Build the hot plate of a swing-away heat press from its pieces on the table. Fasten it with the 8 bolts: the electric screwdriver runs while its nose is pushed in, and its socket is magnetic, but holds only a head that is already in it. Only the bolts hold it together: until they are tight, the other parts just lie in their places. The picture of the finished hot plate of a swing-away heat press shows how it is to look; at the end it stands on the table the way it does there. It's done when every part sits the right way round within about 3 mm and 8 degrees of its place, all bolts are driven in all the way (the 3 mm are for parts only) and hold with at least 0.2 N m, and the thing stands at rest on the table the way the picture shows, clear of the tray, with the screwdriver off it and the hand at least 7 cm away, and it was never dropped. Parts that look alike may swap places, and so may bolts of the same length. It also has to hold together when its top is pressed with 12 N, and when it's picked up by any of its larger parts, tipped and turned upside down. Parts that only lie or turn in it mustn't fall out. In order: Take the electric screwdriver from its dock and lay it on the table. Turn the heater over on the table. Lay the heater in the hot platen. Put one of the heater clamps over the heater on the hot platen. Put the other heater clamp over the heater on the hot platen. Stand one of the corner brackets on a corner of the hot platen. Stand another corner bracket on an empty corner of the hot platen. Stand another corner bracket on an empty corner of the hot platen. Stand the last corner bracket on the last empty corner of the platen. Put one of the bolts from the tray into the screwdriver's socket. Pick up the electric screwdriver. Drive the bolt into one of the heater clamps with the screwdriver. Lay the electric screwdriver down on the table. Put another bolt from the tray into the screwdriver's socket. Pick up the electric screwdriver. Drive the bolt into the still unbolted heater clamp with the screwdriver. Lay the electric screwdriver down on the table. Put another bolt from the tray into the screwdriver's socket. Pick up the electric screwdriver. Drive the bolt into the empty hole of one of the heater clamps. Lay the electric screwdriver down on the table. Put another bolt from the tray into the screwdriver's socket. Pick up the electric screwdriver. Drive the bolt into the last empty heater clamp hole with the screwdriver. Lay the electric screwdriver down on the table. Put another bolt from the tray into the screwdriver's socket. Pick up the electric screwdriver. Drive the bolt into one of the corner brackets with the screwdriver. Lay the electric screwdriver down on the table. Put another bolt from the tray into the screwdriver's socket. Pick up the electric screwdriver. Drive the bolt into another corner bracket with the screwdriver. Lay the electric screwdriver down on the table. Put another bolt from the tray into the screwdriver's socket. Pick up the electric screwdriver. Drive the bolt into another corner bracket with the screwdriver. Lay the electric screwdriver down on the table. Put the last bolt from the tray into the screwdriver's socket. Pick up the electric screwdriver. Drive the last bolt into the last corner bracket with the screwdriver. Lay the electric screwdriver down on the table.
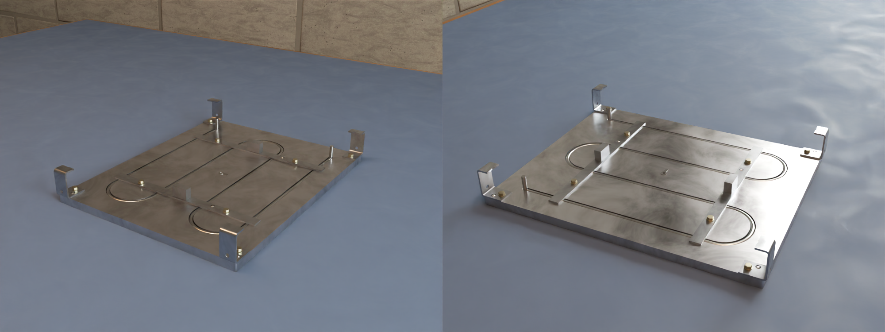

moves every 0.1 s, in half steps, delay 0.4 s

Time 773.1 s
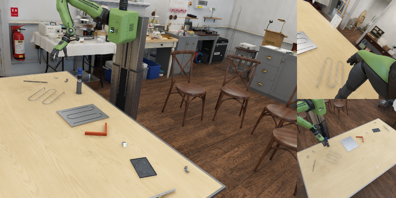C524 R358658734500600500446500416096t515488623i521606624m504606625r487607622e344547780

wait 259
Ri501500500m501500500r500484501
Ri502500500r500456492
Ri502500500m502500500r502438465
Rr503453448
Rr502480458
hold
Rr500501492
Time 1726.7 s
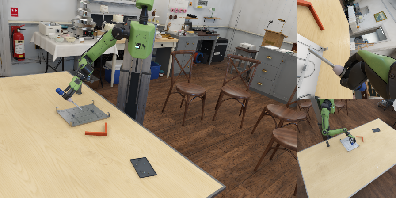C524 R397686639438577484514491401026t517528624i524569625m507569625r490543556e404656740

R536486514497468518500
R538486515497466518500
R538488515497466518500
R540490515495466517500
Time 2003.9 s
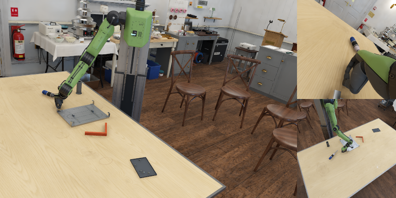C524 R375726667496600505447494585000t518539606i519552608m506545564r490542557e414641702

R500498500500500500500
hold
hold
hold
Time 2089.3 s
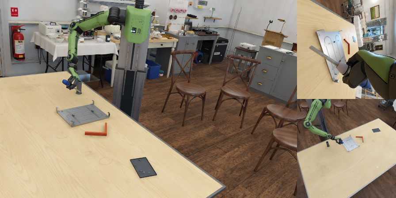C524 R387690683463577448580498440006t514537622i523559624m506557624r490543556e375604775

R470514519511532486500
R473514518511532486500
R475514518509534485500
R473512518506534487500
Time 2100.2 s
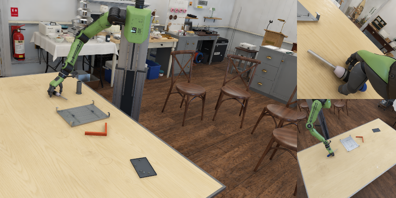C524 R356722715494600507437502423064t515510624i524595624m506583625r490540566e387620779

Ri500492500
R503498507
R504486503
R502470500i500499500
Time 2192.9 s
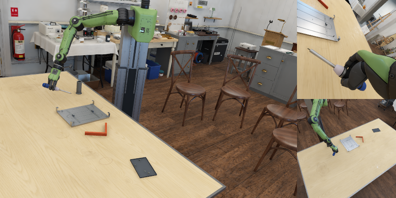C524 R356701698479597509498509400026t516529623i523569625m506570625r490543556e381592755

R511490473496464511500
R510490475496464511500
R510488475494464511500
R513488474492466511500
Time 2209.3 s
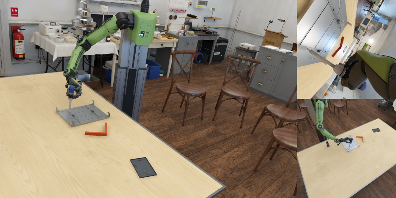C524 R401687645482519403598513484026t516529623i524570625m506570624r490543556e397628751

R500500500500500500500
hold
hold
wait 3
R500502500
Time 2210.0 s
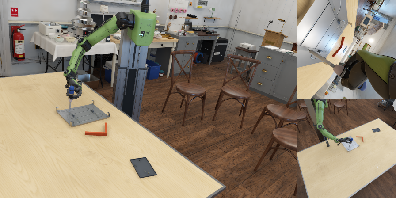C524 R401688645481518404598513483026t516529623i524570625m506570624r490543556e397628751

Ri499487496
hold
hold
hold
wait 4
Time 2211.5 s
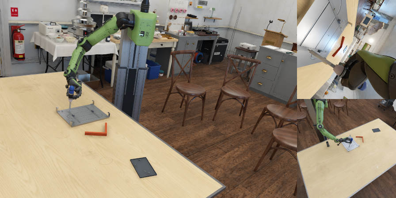C524 R401688645481518404598513483026t516529623i524570625m506570624r490543556e397628751

R498494500500500498500
hold
hold
R502498500500500500500
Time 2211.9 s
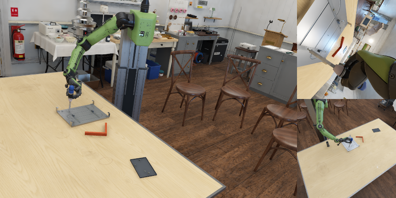C524 R401687645482519403598513484026t516529623i524570625m506570624r490543556e396627750

hold
R502498500
hold
Ri498487497
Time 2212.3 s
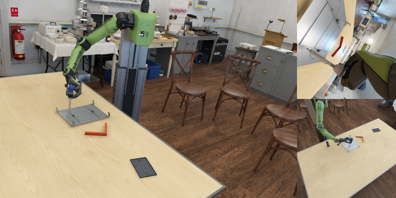C524 R400687645482519403598512485026t516529623i524570625m506570624r490543556e396627750

hold
hold
hold
hold
hold
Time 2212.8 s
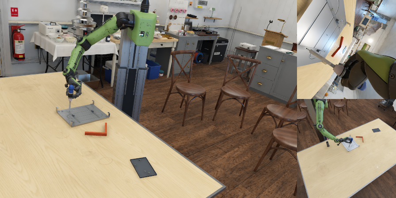C524 R401686645482520404598512485026t516529623i524570625m506570624r490543556e396627750

hold
hold
hold
hold
hold
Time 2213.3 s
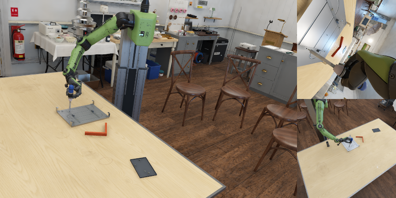C524 R401686645482520404598512485026t516529623i523570625m506570624r490543556e396627750

hold
hold
hold
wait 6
Rt501523492
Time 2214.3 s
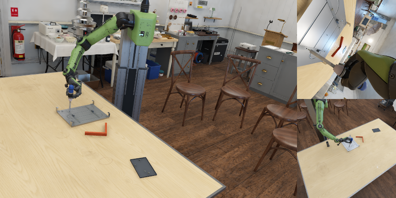C524 R401686645482520404598512485026t516529623i523570625m506570624r490543556e396627750

R502502500
R502506498500502502500
R504508499499504504500
R504508501
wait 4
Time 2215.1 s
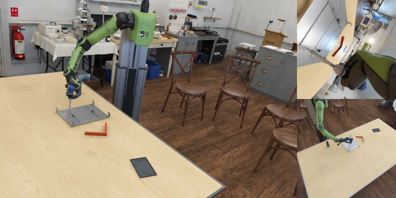C524 R401688645481519404598513483026t516529623i523570625m506569624r490543556e397628750

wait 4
R500500500
hold
R500502500
R500502500500500500500
hold
hold
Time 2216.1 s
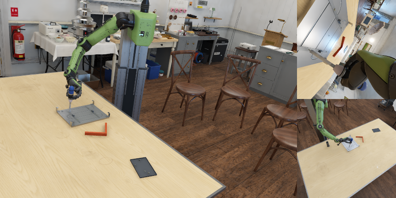C524 R401688645480519404597514482026t516529623i523570625m506569624r490543556e397628751

R502498500
hold
hold
hold
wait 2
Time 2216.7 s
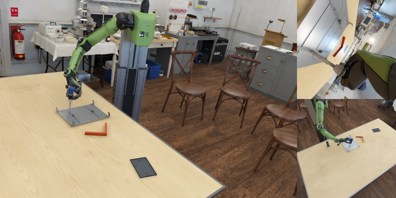C524 R401689645480519404598514483026t516529623i523570625m506569624r490543556e397629751

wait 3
R500498502498500500500
R499498504
R497498504496500497500
R497496506496498497500
R499498506496496497500
R499498506494496497500
R499500506494496497500
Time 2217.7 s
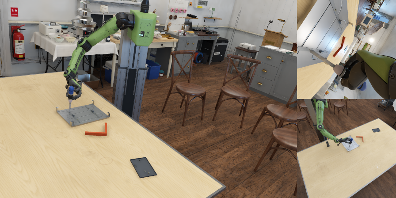C524 R401689645480518404598513483026t516529623i523570625m506569624r490543556e398629751

R497500506496498497500
R499498506496498497500
R499498506494496497500
R497500506494498499500t500523491
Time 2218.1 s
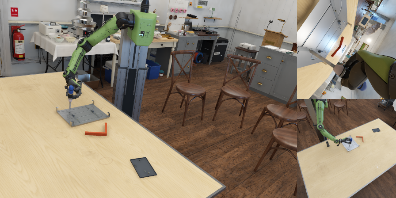C524 R400688646483515403598510484026t516529623i523570625m506569624r490543556e398630750

R497500506494498499500
R499498506496498497500
R499498506496498497500t500523492
R499498506494498499500
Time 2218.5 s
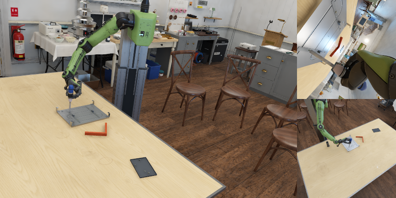C524 R400688648485512402599508486026t516529623i523570625m506569624r490543556e399630750

R499500508494498499500
R499500508494498497500
R497500508494498497500
R497498506
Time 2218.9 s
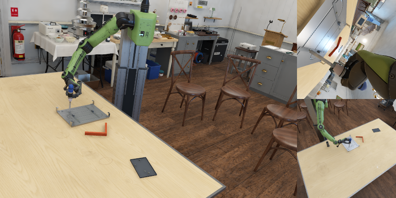C524 R399688649487509401599506487026t516529623i523570625m506569624r490543556e400631750

R499498506496498499500
R499498506494498499500
R499500506494500497500
hold
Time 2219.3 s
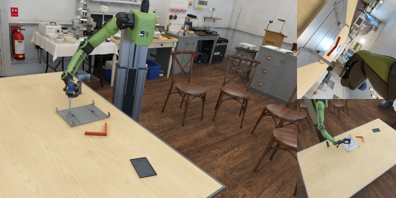C524 R399688650488506401599504488026t516529623i523569625m506569624r490543556e402633749

R500500502498500500500
hold
R500502502
hold
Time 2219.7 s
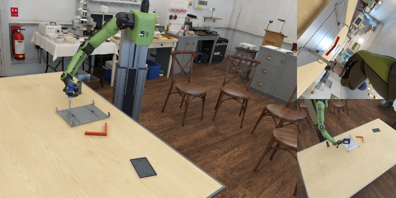C524 R398688652489502401599502489026t516529623i523569625m506569624r490543556e403634749

R500502500
hold
R500500500500500500500
hold
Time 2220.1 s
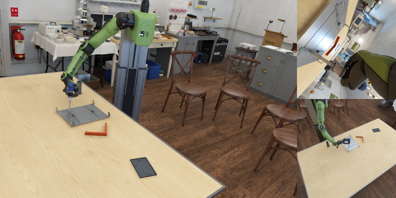C524 R398689652489502401599503489026t516529623i523569625m506569624r490543556e403634748

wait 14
Rt501525491i498486496
R500502498t502531487i498483495m499484494
R502504498502502500500t502532486i498482494m499483493
Rt503534486i499480494m500481493
R500504500
Rt504534485
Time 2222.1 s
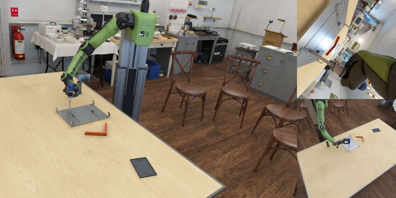C524 R398689652489502401599502489026t516529623i523569625m506569624r490543556e403635748

R498506500500502500500t503535485
R498508500m498482493
hold
R498508502
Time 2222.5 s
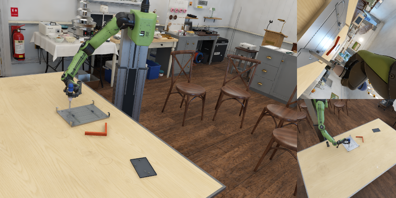C524 R399689651488502401599502488025t515528623i524568625m507568624r490543556e404635748

R498508502502502500500t504535485
R498508502
R498508502
R498508502
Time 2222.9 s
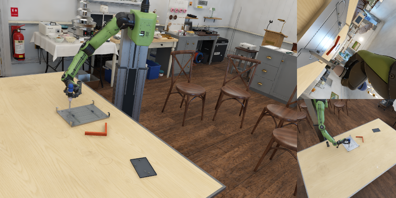C524 R399689651487502401599502487025t515529623i524568625m506569624r490543556e404635748

R498508502
R498508502
hold
hold
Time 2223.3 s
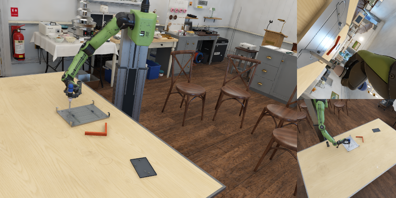C524 R399690651486502401599502486025t515528623i524568625m506568624r490543556e405636748

R498508502t505535485
hold
R500508502
R498508502502502500500
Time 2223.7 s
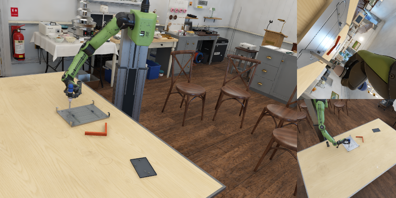C524 R399690651486502401599502486025t515528623i524568625m506568624r490543556e405636748

hold
R498508502
hold
hold
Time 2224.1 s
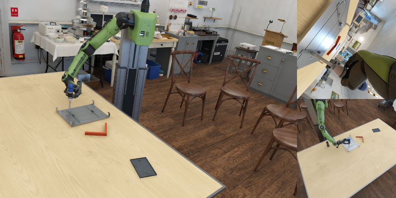C524 R399690651486502401599502486025t515528623i524568625m506568624r490543556e405636748

R498508502i497481494
hold
Rt506536484
R500508502
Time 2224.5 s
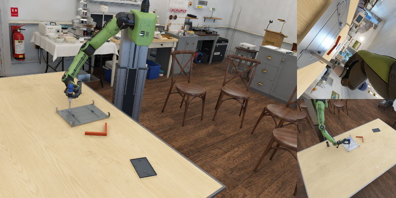C524 R399690651486502401599502486025t515528623i524568625m506568624r490543556e405636748

hold
R500508502
hold
hold
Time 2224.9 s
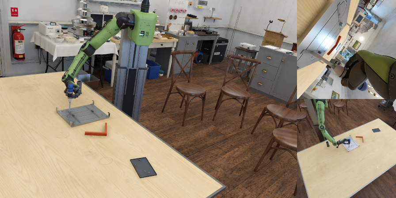C524 R398690651485502401599502485025t515529623i522568625m506568624r490543556e405636748

hold
R498508502500502500500
Rt507535483i499485495m500484494
R502508502t504532485i499484494m499488495
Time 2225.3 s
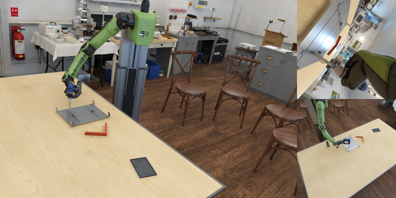C524 R399691651485502401599502485025t515528623i522568625m506568624r490543556e405636748

Rt504531485i499484495m499488495
Rt504532485i499485495
hold
R500508502
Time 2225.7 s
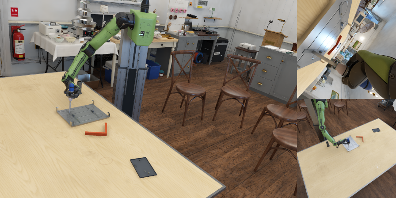C524 R398691651485501401599503485013t515534622i522562624m507561622r490543555e406636747

hold
R499510504
hold
hold
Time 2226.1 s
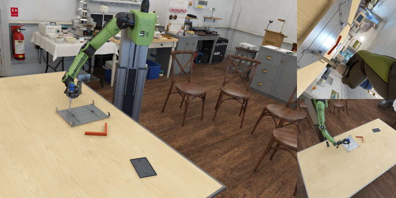C524 R398691651485501401599503485012t514534623i522562624m506560623r490543555e406637747

Rt505532484
hold
hold
hold
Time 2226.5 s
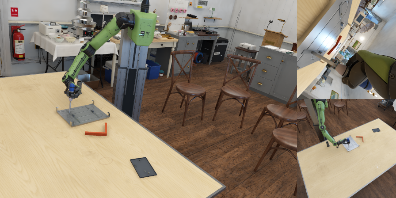C524 R399691651485500401599502485012t514534623i522561624m506560623r490543554e406637747

hold
hold
hold
hold
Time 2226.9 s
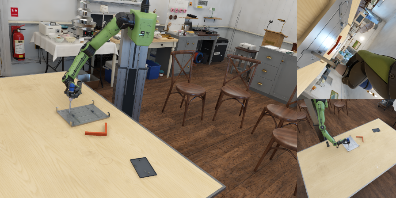C524 R399691651485500401599503485012t514534623i522561624m506559623r490543555e406637747

hold
hold
hold
Rt506532484
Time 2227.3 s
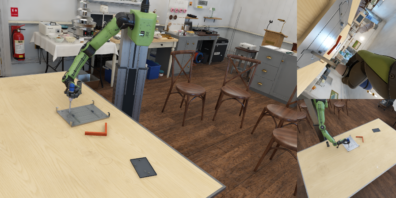C524 R399691651485500401599503485012t514534623i522561624m506559623r490543554e406637747

hold
hold
Rm500489494
hold
